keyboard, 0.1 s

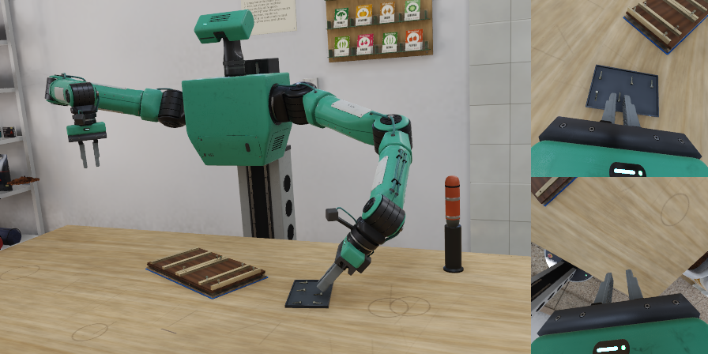R -553 255 1713, 0 100 0, -94 1 -33, 24. L 95 495 1216, -65 75 14, 20 0 98, 13. Base. Camera 528, -1 19 98, 100 8 0

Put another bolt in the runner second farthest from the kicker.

L> a2 f4 e1
